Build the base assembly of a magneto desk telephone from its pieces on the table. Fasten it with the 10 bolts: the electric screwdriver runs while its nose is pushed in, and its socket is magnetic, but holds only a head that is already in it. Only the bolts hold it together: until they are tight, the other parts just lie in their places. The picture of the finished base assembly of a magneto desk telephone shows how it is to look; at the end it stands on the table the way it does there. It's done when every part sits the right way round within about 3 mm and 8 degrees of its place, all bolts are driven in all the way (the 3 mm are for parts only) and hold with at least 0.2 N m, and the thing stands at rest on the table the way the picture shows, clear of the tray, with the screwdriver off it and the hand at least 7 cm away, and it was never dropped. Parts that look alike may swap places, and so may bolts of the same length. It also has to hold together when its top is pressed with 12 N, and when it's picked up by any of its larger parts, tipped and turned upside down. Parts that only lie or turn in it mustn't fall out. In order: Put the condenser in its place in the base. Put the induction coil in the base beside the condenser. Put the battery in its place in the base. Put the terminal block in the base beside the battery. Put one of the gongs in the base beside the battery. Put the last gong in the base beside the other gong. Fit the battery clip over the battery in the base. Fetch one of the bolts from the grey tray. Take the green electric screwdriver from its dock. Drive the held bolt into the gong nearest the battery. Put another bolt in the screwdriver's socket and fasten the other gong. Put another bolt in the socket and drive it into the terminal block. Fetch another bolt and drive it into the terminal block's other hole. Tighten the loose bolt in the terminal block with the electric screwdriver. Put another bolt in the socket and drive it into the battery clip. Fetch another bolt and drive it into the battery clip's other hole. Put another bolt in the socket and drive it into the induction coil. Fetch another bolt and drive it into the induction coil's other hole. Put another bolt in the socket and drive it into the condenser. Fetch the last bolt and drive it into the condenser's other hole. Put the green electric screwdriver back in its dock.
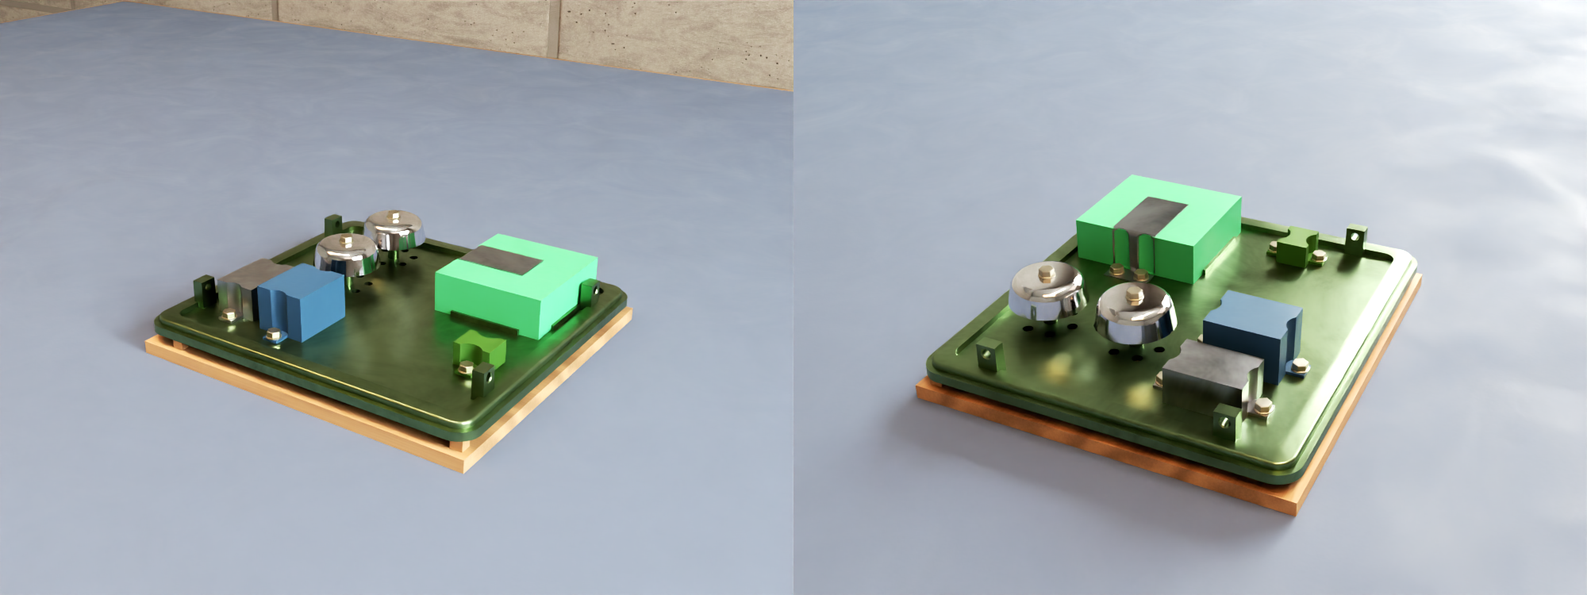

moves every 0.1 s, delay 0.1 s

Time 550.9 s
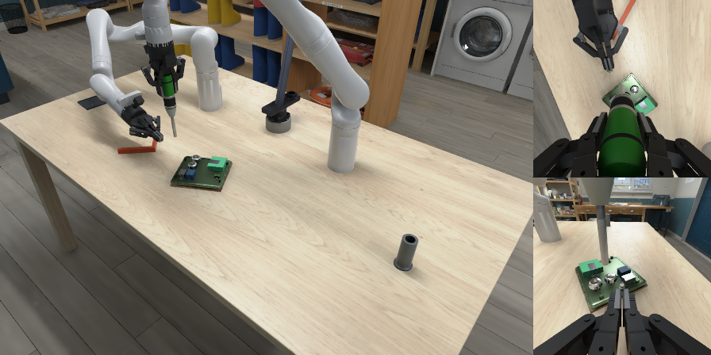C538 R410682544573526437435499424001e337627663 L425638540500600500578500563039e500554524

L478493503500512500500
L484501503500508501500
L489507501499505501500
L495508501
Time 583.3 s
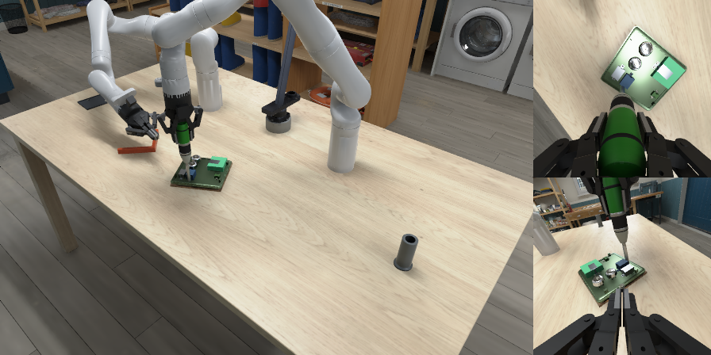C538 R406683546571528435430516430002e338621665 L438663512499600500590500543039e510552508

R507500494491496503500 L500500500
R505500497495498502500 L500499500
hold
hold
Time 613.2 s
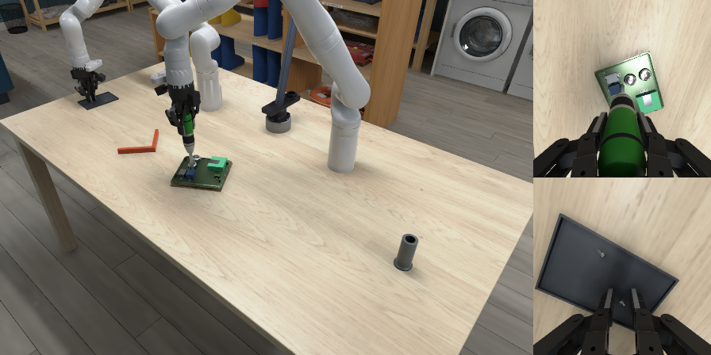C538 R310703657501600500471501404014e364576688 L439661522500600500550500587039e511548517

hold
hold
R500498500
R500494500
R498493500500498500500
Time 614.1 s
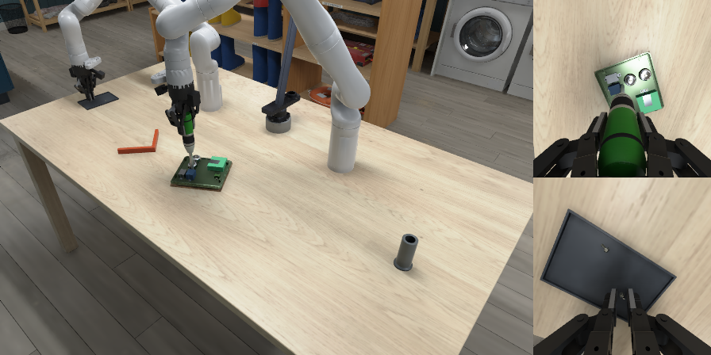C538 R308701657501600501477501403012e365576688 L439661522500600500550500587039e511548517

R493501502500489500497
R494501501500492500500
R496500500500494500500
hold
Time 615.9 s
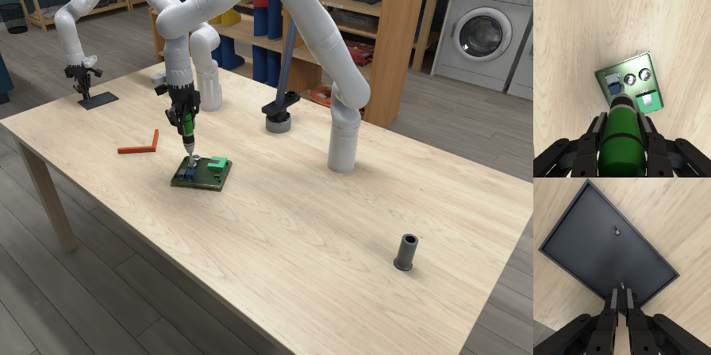C538 R305701658501600501496501400008e363576685 L439661522500600500550500587039e511548517

hold
hold
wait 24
R500500500500496500500 L500501500
R500500499500492500500 L500500500
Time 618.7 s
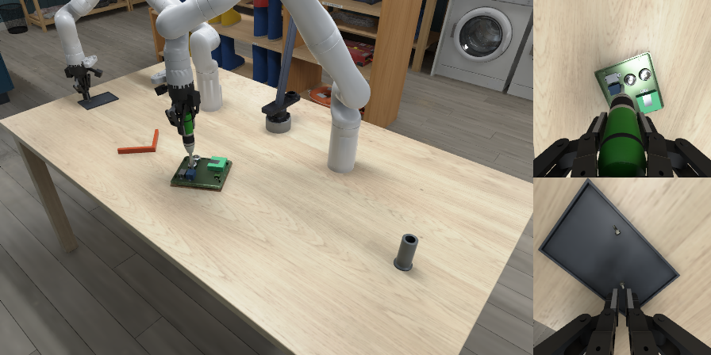C538 R305701658501600501496501400008e363576685 L439661522500600500550500587039e511548517

R500501499500489500500 L500499499
R500502499500489500500
R500503499500492500500
R500505500 L498499501
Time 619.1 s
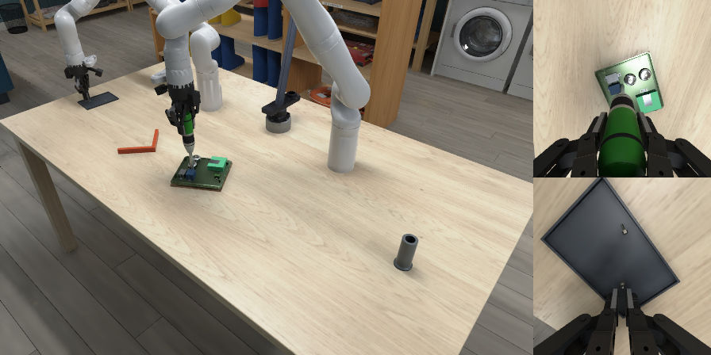C538 R305701657501600501510501400008e363577687 L439661522500600500550500587039e511548517

R500505500500499500500 L498497502
R501505500
L499498500
R500502500 L498498498
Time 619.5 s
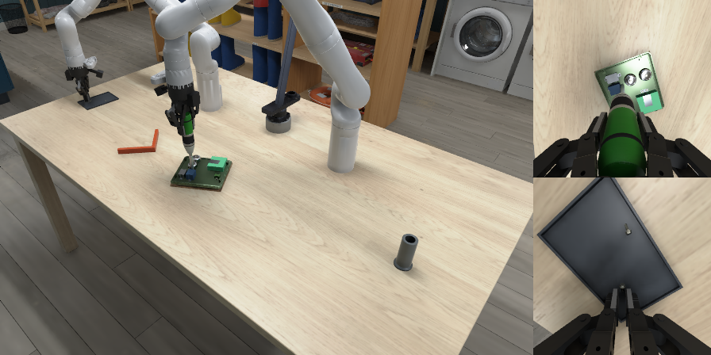C538 R305703657501600501513501401008e362578687 L439661522500600500550500587039e510549518

L499498497
R500500500500500500492 L500499497
L502498499499500501500
L502498500
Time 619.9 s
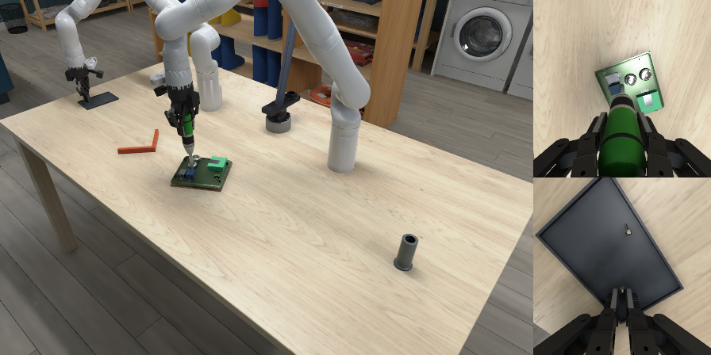C538 R305703657501600501513501401005e362579687 L439661522500600501550499587039e510549517

L502498501
L501499502
L500499502
L498499501
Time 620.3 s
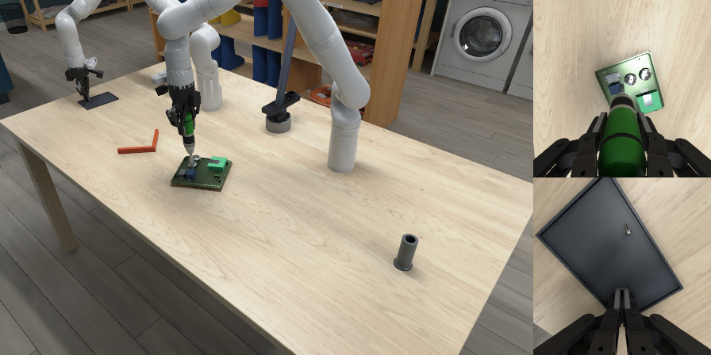C538 R305703657501600501513501401002e362579687 L439661522499600500550500587039e511548517

hold
L499499499
L500499499
L500499499
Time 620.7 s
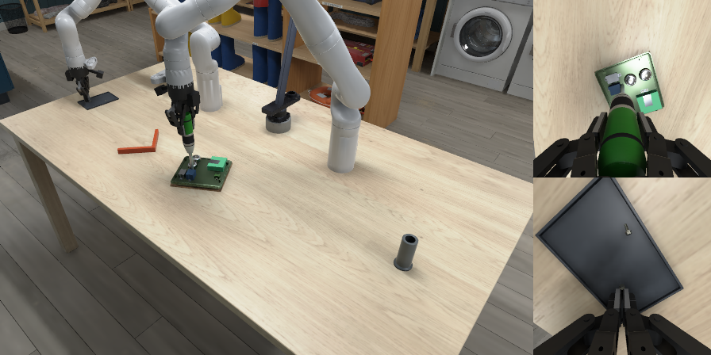C538 R305703657501600501513501401002e362579687 L439661522500600500550500587039e510549518

L500500499
hold
L500501500
hold
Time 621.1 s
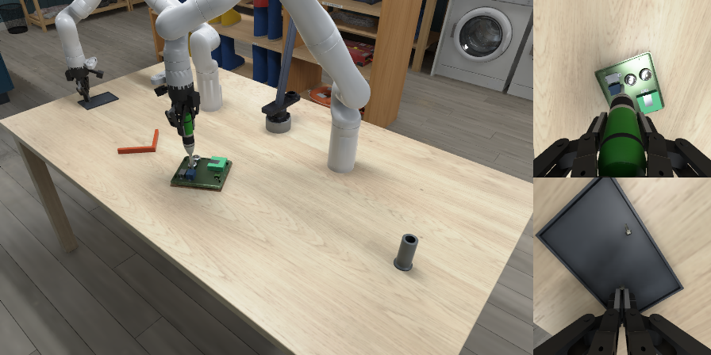C538 R305703657501600501513501401002e362579687 L439662522500600500550500587039e510549517

L500499500
hold
hold
Re500495492
hold
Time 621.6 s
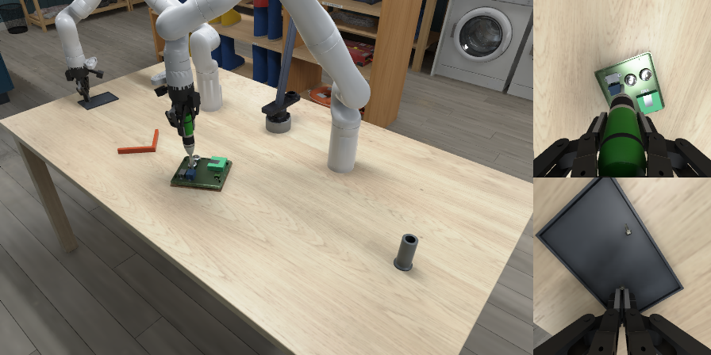C538 R305703657501600501513501401002e362579687 L439662522500600500550500587039e510549517

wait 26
L500500500
hold
hold
L500501499
hold
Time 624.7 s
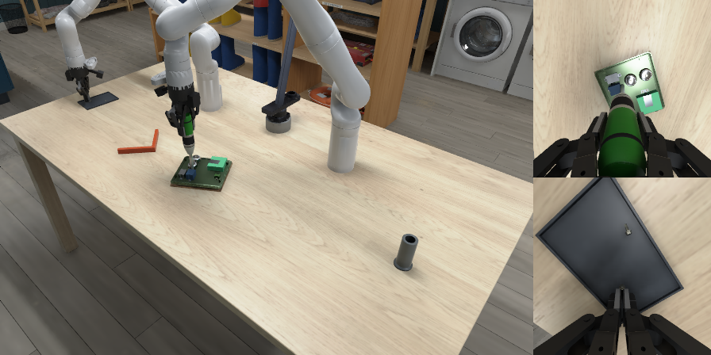C538 R305703657501600501513501401002e362577685 L439662522500600500550500587039e510549517

hold
hold
hold
hold
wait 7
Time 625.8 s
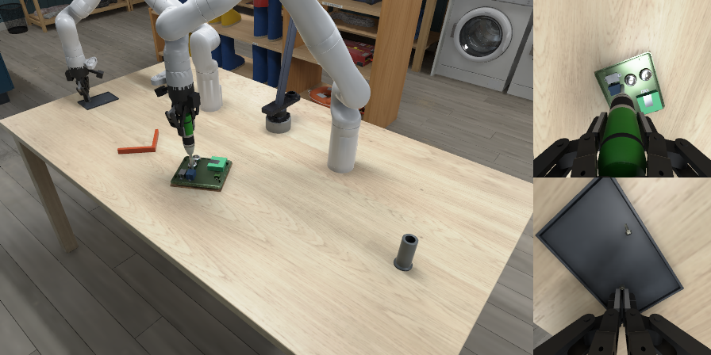C538 R305703657501600501513501401002e362577685 L439662522500600500550500587039e510549517

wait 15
R500499500 L500501500
R501493499 L500503500
R505486495499501498500 L500504500
R515486484498503495500 L501505500
R525491472497505491500 L501505499
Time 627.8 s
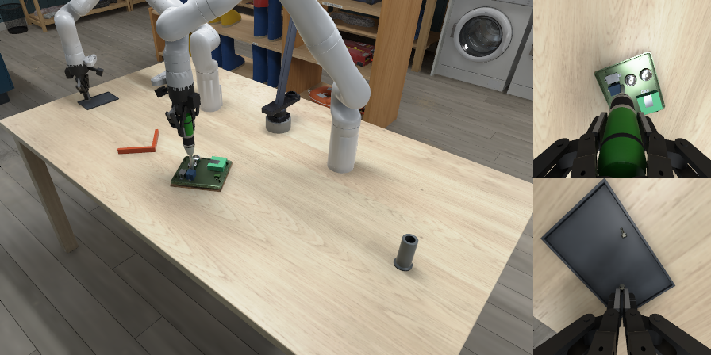C538 R306700656502600500512500401002e363576685 L439662522500600500550500587039e510549517

R534494464497506488500
R537494462497507487500 L500504499499500500500
R538495461496507486500
R538496460496507486500
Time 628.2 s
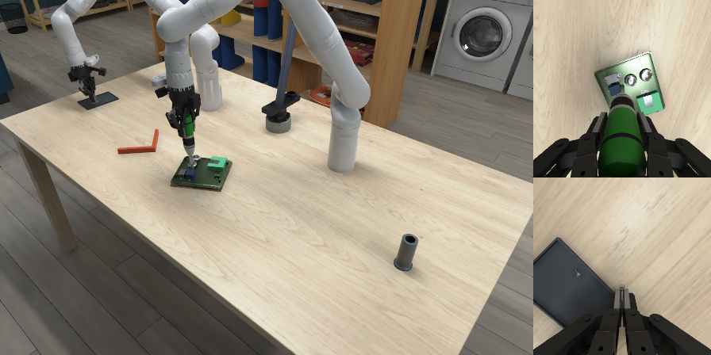C538 R320697641518598494502494400002e362574680 L439663522500600500550500587039e510549517

R538495460496507486500
R538495460496508486500
R537495460495508486500
R537495459495507486500
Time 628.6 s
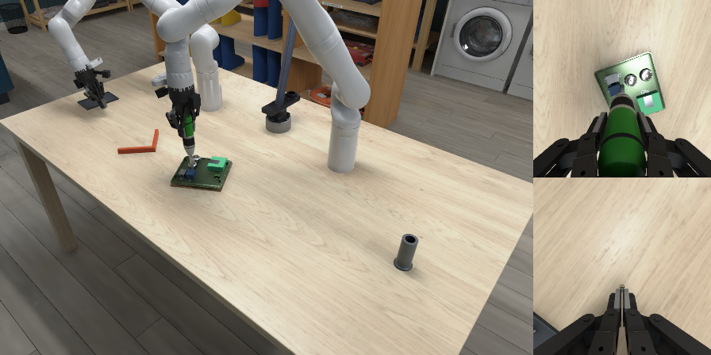C538 R336694624536592486489489401002e359575675 L439663522500600500550500587039e510549517

R537494459495507487500
R537494460496508487500
R538494461496508486500 L500504500
R538494460495507486500
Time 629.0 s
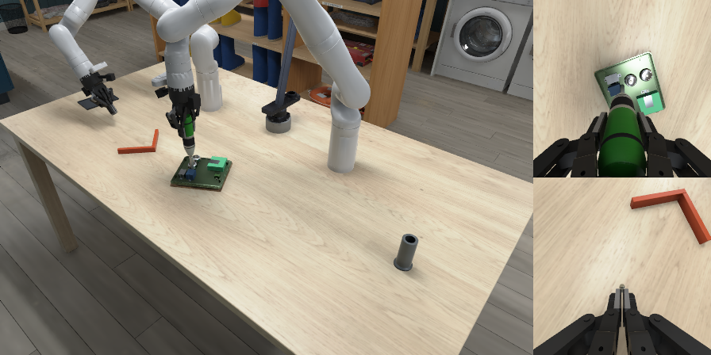C538 R352692607551583476476487404002e356578672 L439663522500600500550500587039e510549517

R537494461495507487500
R537495461495508487500
R537494460496508487500
R537495460496508487500 L500504499
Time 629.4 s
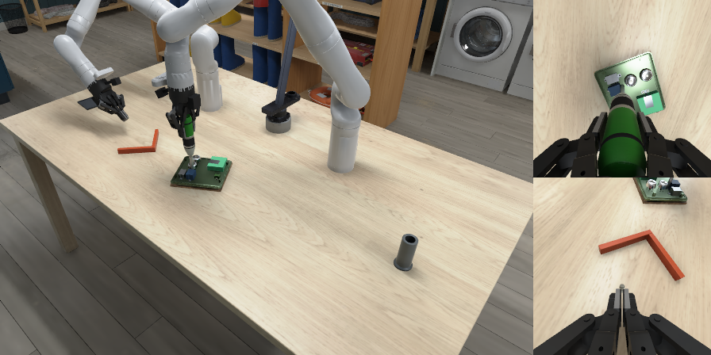C538 R367689590562570465464487408002e352583670 L439663522500600500550500587039e510549517

R537494459495508487500
R537493460495508487500
R536493460496508487500
R537494460496508487500
